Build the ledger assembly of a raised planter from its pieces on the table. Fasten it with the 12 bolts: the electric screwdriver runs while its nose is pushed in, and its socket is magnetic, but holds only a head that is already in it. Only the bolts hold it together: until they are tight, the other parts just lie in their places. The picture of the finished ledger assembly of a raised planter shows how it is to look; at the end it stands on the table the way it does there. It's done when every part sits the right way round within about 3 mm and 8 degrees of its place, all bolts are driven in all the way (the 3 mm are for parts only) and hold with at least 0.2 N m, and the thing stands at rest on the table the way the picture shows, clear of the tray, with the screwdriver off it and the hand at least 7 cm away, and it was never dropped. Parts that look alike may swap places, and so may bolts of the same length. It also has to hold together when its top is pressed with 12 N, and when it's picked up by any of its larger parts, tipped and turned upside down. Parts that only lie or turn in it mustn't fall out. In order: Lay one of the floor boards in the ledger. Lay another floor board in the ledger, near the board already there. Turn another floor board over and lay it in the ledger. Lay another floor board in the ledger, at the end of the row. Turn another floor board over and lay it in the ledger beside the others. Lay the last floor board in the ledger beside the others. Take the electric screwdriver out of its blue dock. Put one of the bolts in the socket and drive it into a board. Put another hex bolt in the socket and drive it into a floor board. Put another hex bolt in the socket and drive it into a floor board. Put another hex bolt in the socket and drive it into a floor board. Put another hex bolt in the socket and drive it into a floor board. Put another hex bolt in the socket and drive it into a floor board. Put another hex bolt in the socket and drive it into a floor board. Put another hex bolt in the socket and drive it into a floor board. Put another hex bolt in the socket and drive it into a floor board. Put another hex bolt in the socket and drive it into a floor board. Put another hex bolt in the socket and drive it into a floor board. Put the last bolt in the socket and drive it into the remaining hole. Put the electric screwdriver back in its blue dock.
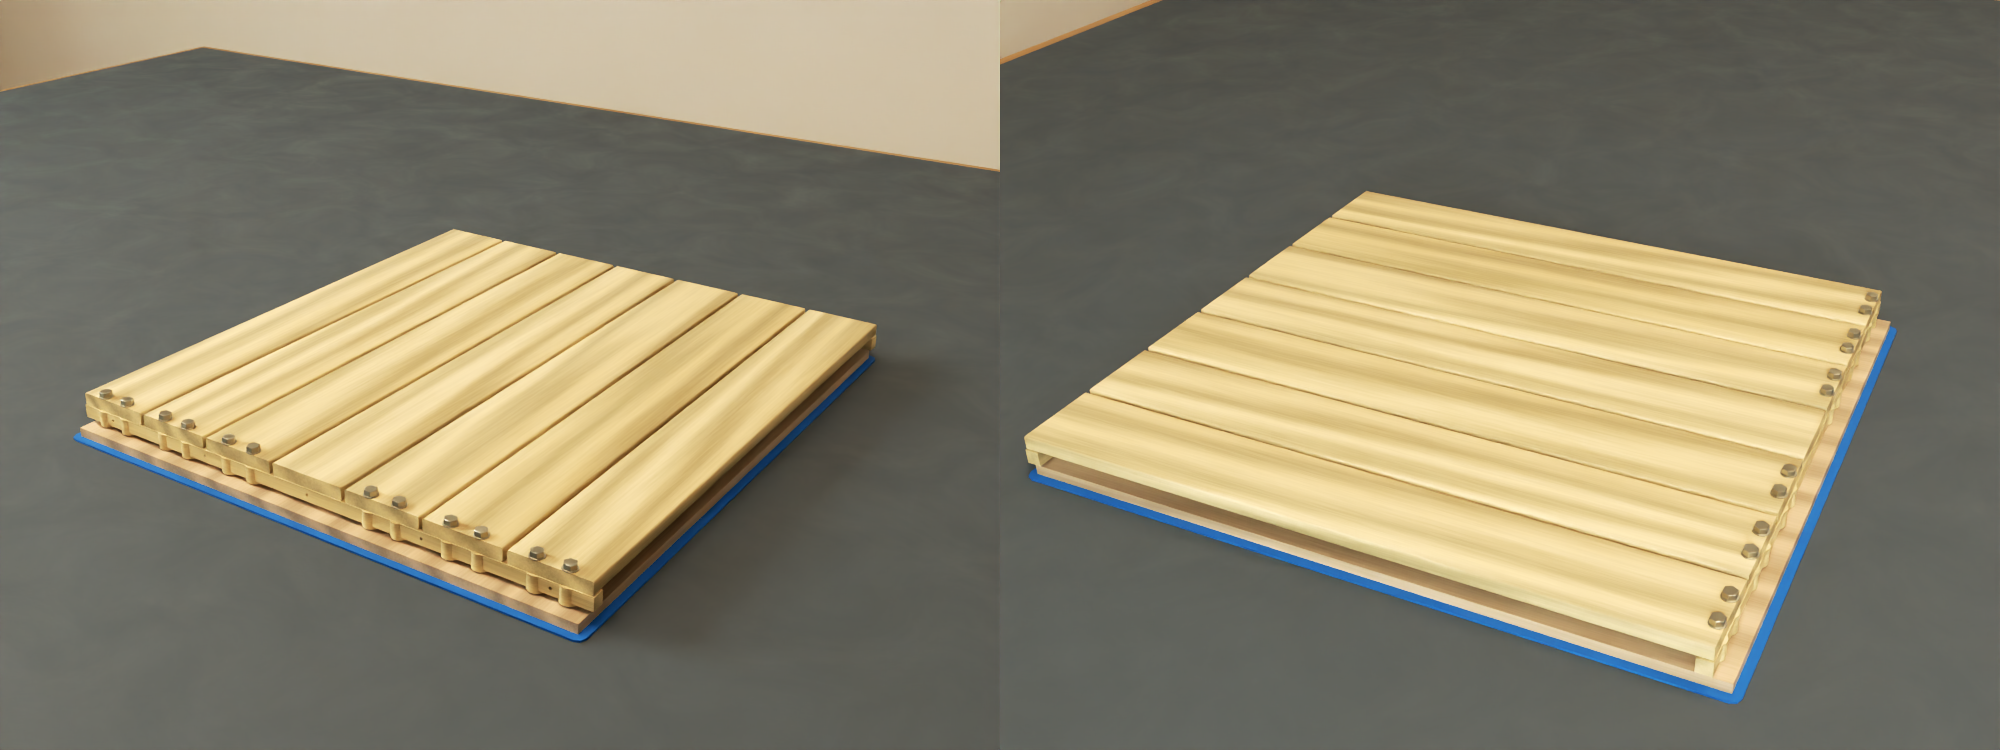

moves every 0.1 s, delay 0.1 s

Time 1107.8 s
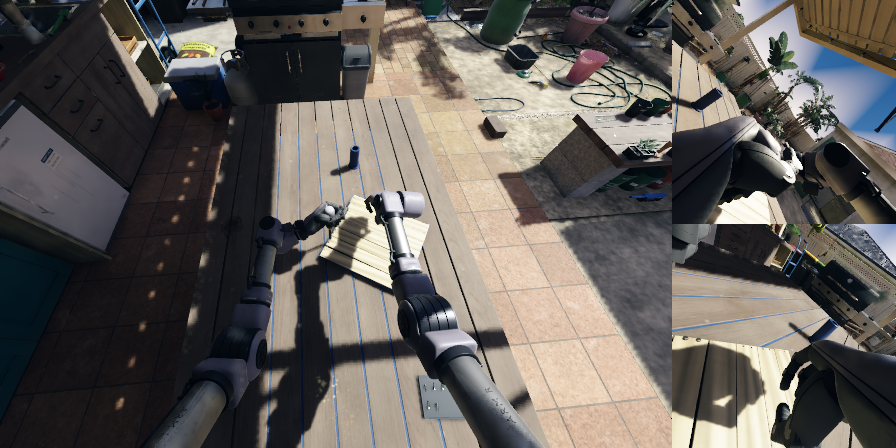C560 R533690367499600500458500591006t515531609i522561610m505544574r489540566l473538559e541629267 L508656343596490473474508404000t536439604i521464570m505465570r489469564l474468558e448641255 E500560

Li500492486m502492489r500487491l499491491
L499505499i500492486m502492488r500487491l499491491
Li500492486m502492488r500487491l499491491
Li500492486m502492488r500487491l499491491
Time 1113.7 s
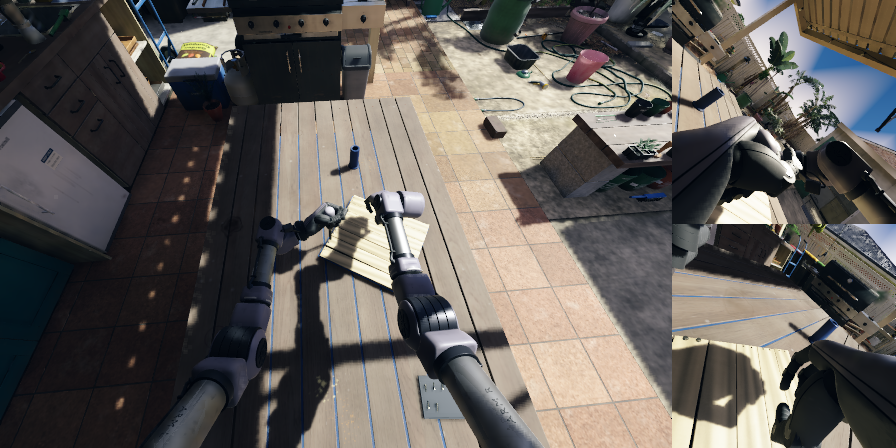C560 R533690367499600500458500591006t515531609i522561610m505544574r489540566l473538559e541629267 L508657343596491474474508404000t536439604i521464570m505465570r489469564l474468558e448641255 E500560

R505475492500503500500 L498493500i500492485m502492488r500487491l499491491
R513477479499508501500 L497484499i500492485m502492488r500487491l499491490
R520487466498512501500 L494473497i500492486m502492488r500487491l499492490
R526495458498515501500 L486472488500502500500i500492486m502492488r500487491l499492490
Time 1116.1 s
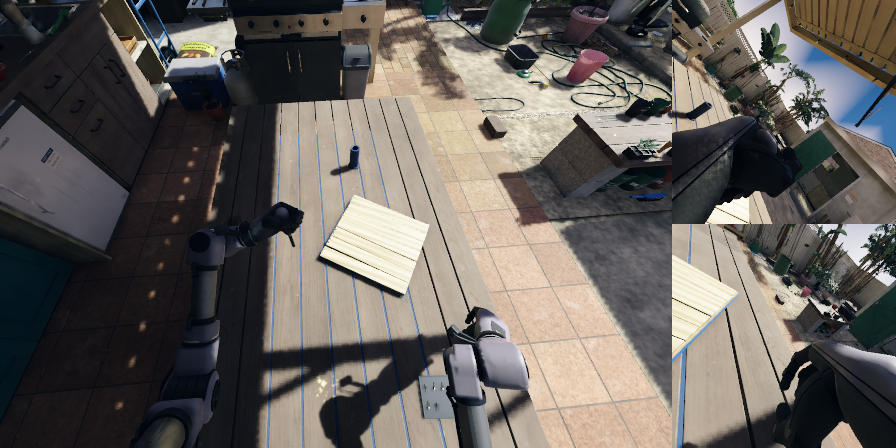C560 R588679265497600499573503569006t515531609i522561610m505544574r489540566l473538559e567649166 L479629322593489465465508407000t536439604i521464570m505465569r489469564l474468558e425650235 E500560

R521501457500514498500 Li500492486m502492488r500487491l499491491
R518501463500512499500 Li500492486m502492488r500487491l499491491
R514501469500510499500 Li500492486m502492488r500487491l499491491
R507501483500506499500 Li500492486m502492489r500487491l499491491
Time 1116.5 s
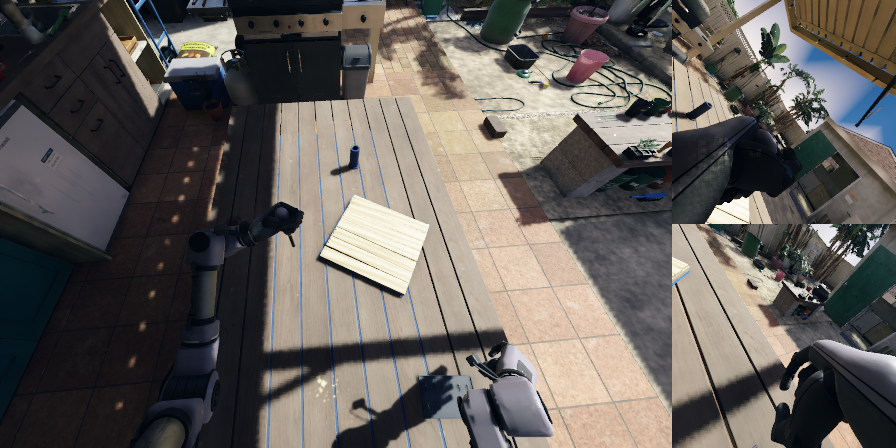C560 R595680248499600499584501555006t515531609i522561610m505544574r489540566l473538559e578638153 L479629322593489465465508407000t536439604i521464570m505465569r489469564l474468558e425650235 E500560

Li500492486m502492489r500487491l499491491
Li500492486m502492489r500487491l499491491
Li500492486m502492489r500487491l499491491
Li500492486m502492489r500487491l499491491
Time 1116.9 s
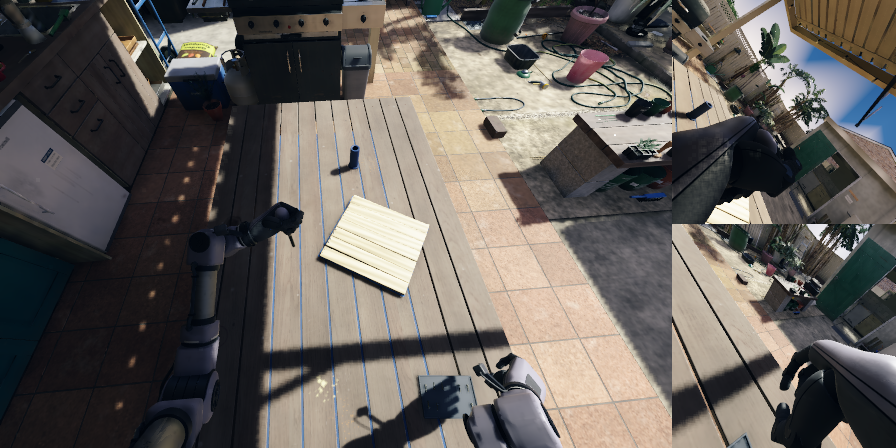C560 R597680244499600500587501550006t515531609i522561610m505544574r489540566l473538559e581634150 L479629322593489465465508407000t536439604i521464570m505465569r489469564l474468558e425650235 E500560

R500500500 Li500492486m502492489r500487491l499491491
Li500492486m502492489r500487491l499491491 B492504505
Li500492486m502492489r500487491l499491491 B479510515
Li500492486m502492489r500487491l499491491 B466516524
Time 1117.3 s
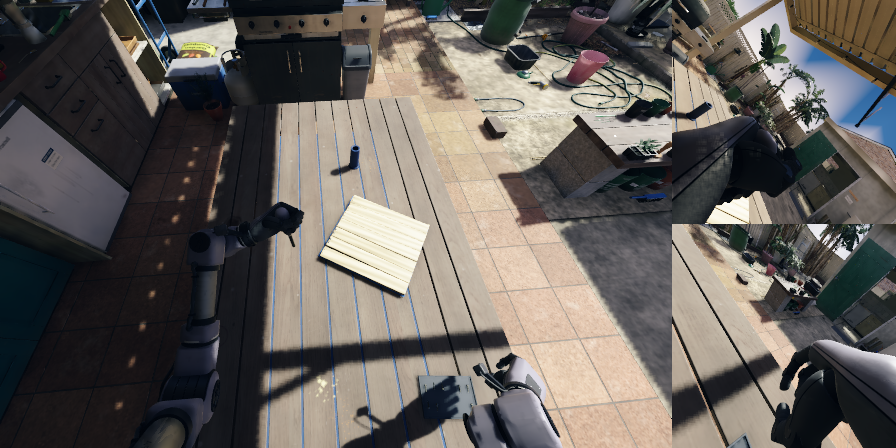C560 R599677244500600500586500551006t515531609i522561610m505544574r489540566l473538559e583631148 L481625321593489465466508406000t536439604i521464570m505465569r489469564l474468558e426647233 E500560

Li500492486m502492489r500487491l499491491 B460518527
Li500492486m502492489r500487491l499491491 B463517525
Li500492486m502492489r500487491l499491491 B474512517
Li500492486m502492489r500487491l499491491
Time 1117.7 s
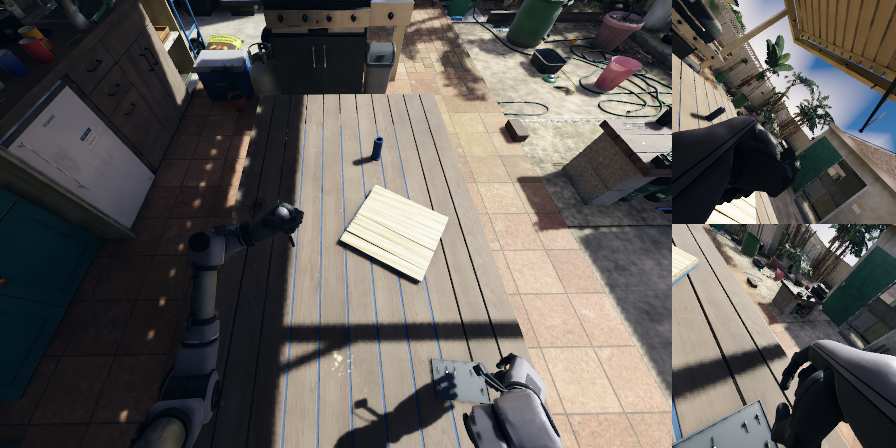C560 R597679245499600499586501551006t515531609i522561610m505544574r489540566l473538559e582632151 L479627322593489466466507406000t536439604i521464570m505465569r489469564l474468558e425649235 E500560

Li500492486m502492489r500487491l499491491
Li500492486m502492489r500487491l499491491
Li500492486m502492489r500487491l499491491
Li500492486m502492489r500487491l499491491
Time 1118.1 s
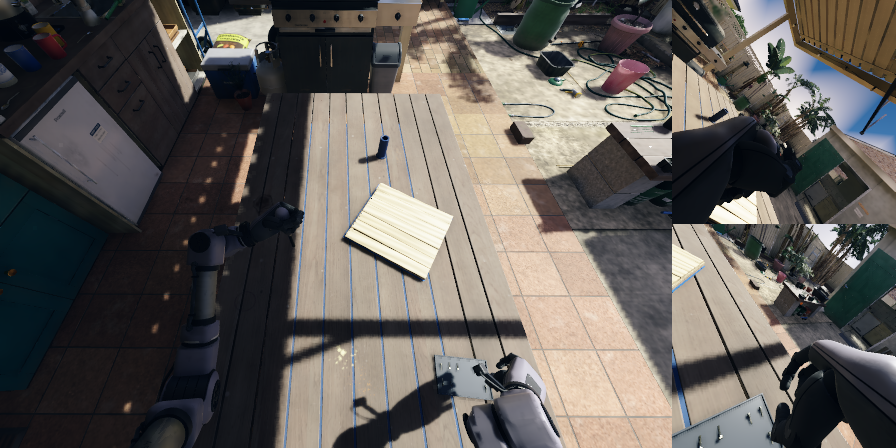C560 R602677246500600500586500551006t515531609i522561610m505544574r489540566l473538559e585630151 L483625323593489465466508406000t536439604i521464570m505465569r489469564l474468558e429647236 E500560

Li500492486m502492489r500487491l499491491
Li500492486m502492489r500487491l499491491
Li500492486m502492489r500487491l499491491
Li500492486m502492489r500487491l499491491
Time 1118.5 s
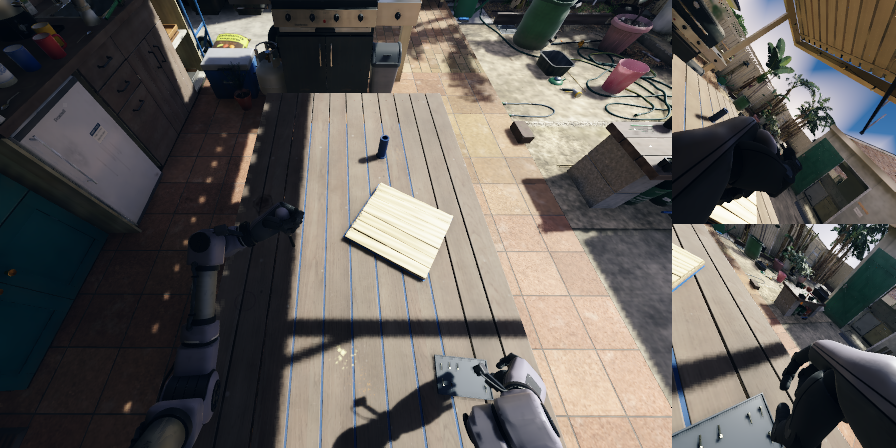C560 R600677243500600499586501550006t515531609i522561610m505544574r489540566l473538559e584631148 L482626320593489465466508406000t536439604i521464570m505465569r489469564l474468558e427647233 E500560

Li500492486m502492489r500487491l499491491
Li500492486m502492489r500487491l499491491
R500502500 Li500492486m502492489r500487491l499491491
R499513500 Li500492486m502492489r500487491l499491491
R497526500 Li500492486m502492489r500487491l499491491
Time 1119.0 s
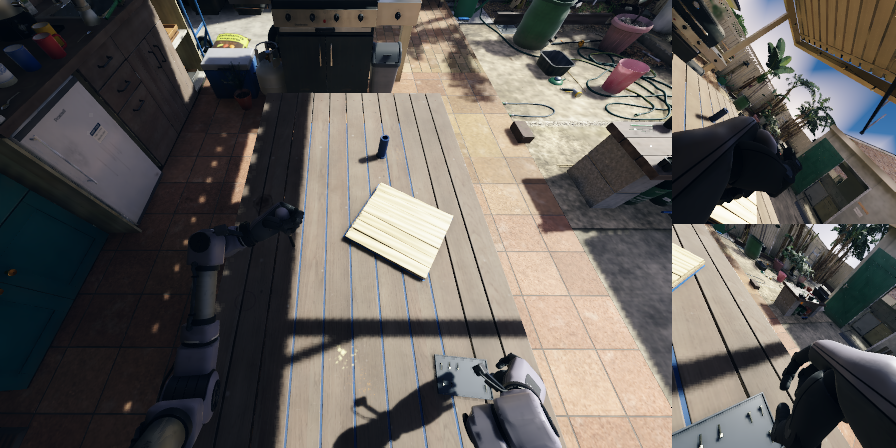C560 R601678246500600500586501551006t515531609i522561610m505544574r489540566l473538559e585630151 L483625323593489465466508406000t536439604i521464570m505465569r489469564l474468558e429647236 E500560

R495535500 Li500492486m502492489r500487491l499491491
R495537500 Li500492486m502492489r500487491l499491491
R497533500501500500500 Li500492486m502492489r500487491l499491491
R498526500 Li500492486m502492489r500487491l499491491
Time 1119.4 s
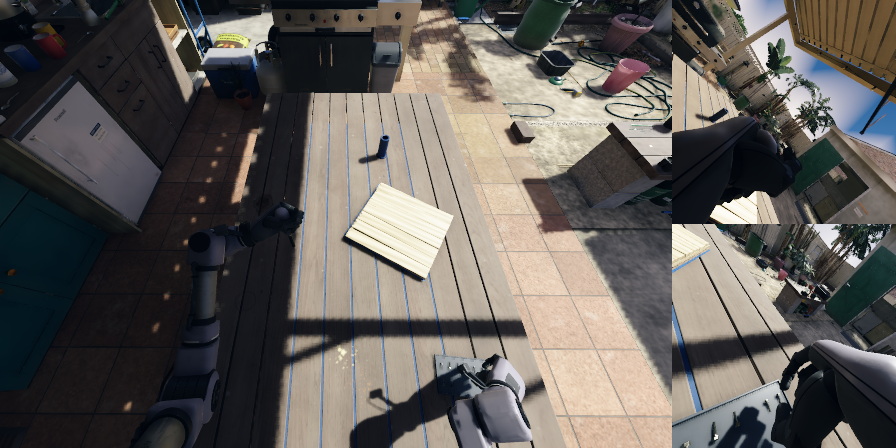C560 R599693246500600499586501551006t515531609i522561610m505544574r489540566l473538559e575634152 L483625323593489465466508406000t536439604i521464570m505465569r489469564l474468558e429647236 E500560

R499514500 Li500492486m502492489r500487491l499491491
Li500492486m502492489r500487491l499491491
Li500492486m502492489r500487491l499491491
Li500492486m502491489r500487491l499491491
Li500492486m502491489r500487491l499491491
